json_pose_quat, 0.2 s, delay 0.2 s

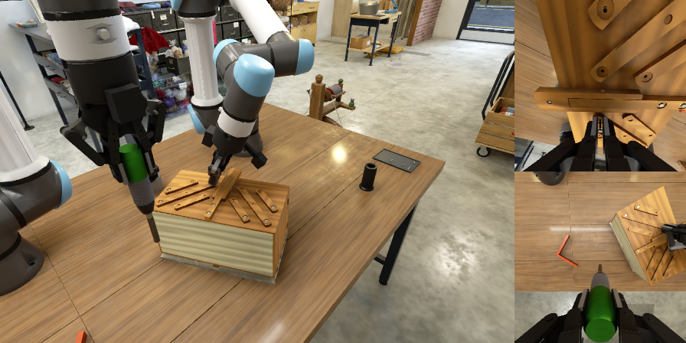R 475 -182 396, 1 0 -100, 0 100 0, 31. L 365 36 207, -34 -19 -92, 50 -87 0, 6. Camera 854 -306 619, -58 58 -57, 72 70 -3
{"right": {"position": [0.475, -0.182, 0.396], "rotation": [0.003, 0.001, 1.000, 0.001], "gripper": 0.031}, "left": {"position": [0.365, 0.036, 0.207], "rotation": [0.051, 0.946, 0.253, -0.194], "gripper": 0.006}}

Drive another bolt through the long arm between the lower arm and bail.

{"right": {"position": [0.475, -0.182, 0.397], "gripper": 0.021}, "left": {"position": [0.365, 0.036, 0.205], "rotation": [0.052, 0.947, 0.253, -0.190], "gripper": 0.000}}
